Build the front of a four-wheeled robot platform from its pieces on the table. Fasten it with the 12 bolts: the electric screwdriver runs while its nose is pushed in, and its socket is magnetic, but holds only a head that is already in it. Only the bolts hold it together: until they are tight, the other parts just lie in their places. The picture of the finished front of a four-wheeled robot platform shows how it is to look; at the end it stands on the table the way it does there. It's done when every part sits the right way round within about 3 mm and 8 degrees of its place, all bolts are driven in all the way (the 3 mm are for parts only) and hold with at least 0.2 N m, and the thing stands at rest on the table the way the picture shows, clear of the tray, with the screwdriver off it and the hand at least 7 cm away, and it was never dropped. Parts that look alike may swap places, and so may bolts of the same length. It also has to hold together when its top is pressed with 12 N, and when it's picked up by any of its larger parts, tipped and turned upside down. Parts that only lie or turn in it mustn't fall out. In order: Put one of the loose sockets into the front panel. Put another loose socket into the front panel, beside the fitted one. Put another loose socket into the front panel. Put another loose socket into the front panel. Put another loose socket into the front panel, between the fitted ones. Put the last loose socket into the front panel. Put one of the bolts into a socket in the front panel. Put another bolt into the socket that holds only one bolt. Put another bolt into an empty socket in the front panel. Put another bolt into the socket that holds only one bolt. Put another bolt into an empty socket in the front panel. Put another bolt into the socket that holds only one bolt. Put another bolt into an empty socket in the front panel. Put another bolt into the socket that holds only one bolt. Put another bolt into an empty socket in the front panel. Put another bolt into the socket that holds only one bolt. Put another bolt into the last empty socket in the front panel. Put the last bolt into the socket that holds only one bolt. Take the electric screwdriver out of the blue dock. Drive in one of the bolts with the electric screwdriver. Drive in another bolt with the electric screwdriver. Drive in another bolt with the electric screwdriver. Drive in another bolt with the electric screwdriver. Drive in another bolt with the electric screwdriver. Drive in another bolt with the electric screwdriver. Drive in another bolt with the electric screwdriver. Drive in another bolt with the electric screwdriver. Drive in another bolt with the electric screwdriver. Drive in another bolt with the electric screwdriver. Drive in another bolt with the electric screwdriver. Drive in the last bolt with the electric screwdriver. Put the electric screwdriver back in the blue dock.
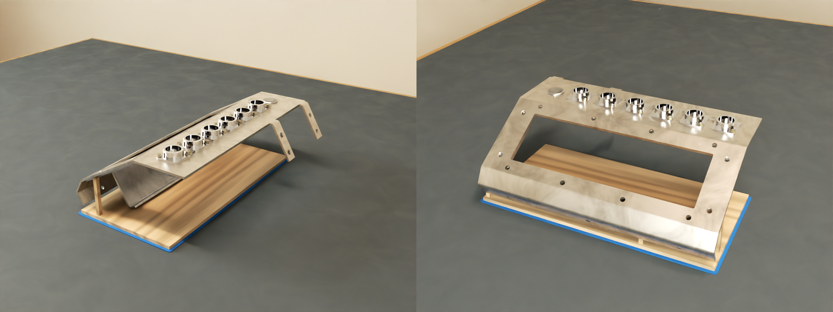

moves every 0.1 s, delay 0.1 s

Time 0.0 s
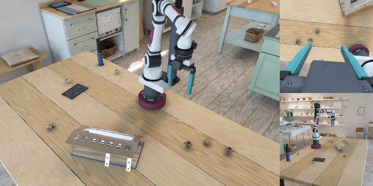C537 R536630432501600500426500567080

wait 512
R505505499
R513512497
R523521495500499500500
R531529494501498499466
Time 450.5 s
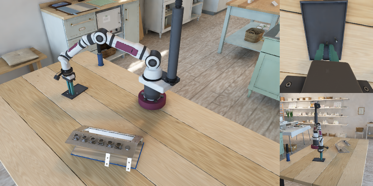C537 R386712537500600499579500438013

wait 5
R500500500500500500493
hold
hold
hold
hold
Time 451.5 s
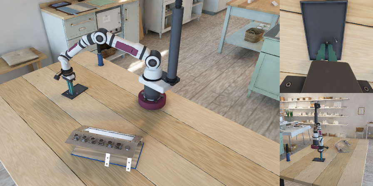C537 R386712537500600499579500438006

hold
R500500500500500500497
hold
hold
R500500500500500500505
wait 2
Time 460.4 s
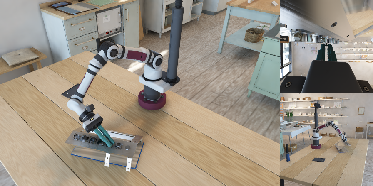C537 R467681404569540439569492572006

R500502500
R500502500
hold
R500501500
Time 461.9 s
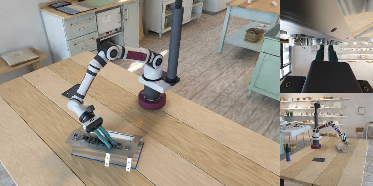C537 R467682404569540439569492572010

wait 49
R498494503
R494486508
R486484519502502500500
R478488531504505499500
R472494540507509499500
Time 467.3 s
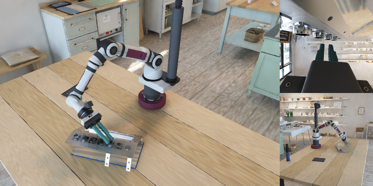C537 R463677409567541439570491571010

R470499544511513498503
R467503546514517498500
R465505545515519498500
R464506545516519498500
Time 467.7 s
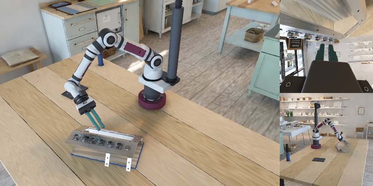C537 R450677427555550433583480552013

R465506545516519497500
R466506545516519497500
R466506545516520498500
R465508546516520498500
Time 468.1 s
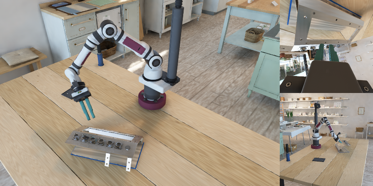C537 R436679445538562432592468522013

R464509547516520498500
R464508547516519498500
R465506547517520498500
R465506546517520499500
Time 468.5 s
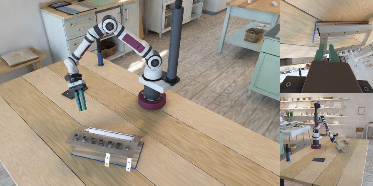C537 R421682465523575438592463489013

R465506545516520499500
R465507546516520498500
R466508549517520498500
R466510551517520498500
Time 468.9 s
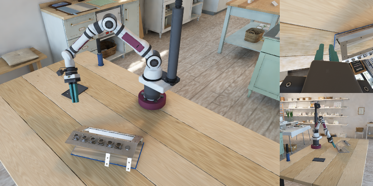C537 R407685484510587452583466456013

R467511552516520499500
R469512551516520499500
R472514550516520499500
R473516550517520499500
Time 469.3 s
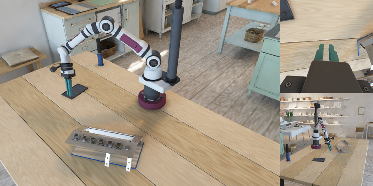C537 R394690504502595470566476428013

R474517550517520499500
R475518548515519499500
R476520546513516499500
R479522539510512499500
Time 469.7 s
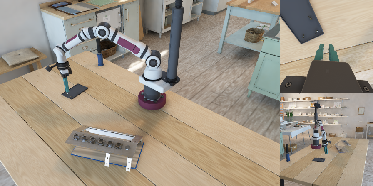C537 R384697524500600490543491410013

R483524531507508500500
R489523520504504501500
R494522511
R498516505
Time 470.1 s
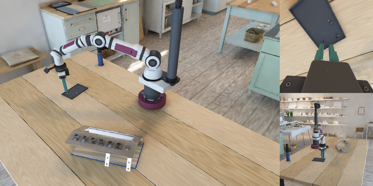C537 R378706535501600498535498406013

R499507502
hold
hold
hold
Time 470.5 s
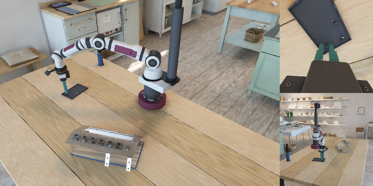C537 R377709536500600499535499406013

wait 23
R500501500501502500500
R500504500501505500500
R500506500500506500500
R500505500
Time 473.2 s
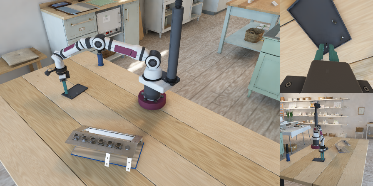C537 R377710536500600499530499405013

R500504499
R500504499
R500504500
R500503500
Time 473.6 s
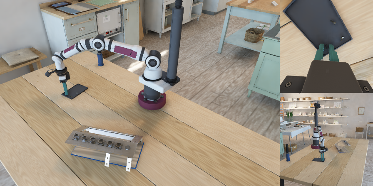C537 R377712536500600499529499404013

R501503500
R501503500
R501504500
R500500500
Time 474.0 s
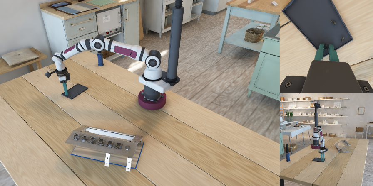C537 R377712536499600499529499404013

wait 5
R500500500500500500493
hold
hold
hold
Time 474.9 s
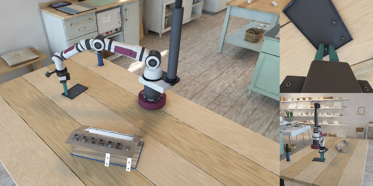C537 R377712536500600499529499404007

hold
hold
R501500500500500500497
hold
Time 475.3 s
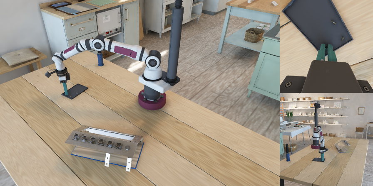C537 R378712536500600499529499404006

R500500500
hold
R500500500500500500505
hold
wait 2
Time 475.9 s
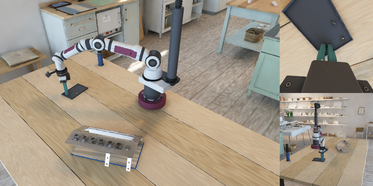C537 R378712536500600499529499404006

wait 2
R500499500
R500497500
R500496500
R502495501
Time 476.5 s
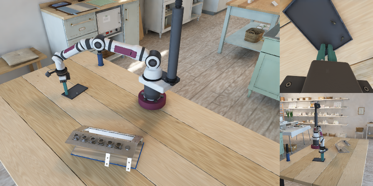C537 R378711536500600499529499404006

R503496502
R504499503
R505502503
R503503502
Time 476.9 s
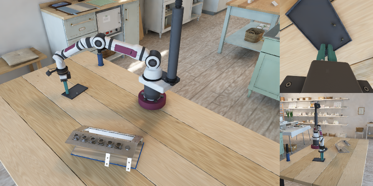C537 R379711537500600499529499404006

R501504501
R500505500
R500504500
R500503500
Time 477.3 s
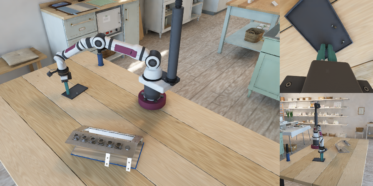C537 R379712537500600499529499404006

R500503501
R500504501
R500500500500500500514
R500500500500500500507
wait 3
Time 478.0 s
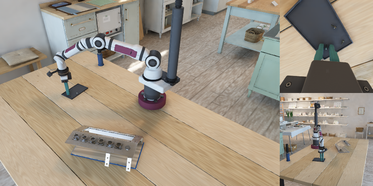C537 R379712537500600499529499404013

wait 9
R500499499
R499499499
R498499498
R497500498
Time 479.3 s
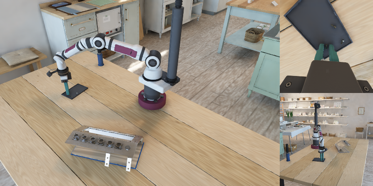C537 R379712537500600499529499404013

R496500499
R496501499
hold
R499502500
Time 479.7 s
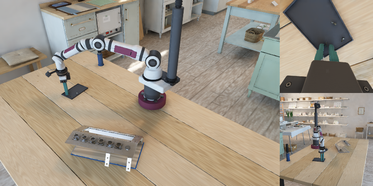C537 R378712536500600499529499404013

R500502501
R500503501
R500504501
R500500500500500500494
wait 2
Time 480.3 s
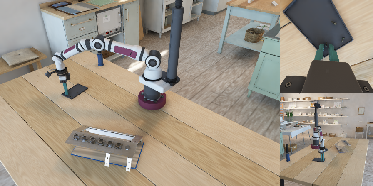C537 R378712536500600499529499404006

hold
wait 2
R500501500500500500497
hold
hold
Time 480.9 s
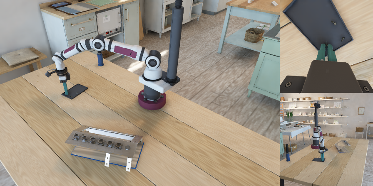C537 R378712536500600499529499404006

R500501500500500500505
hold
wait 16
R500499500
R502490497
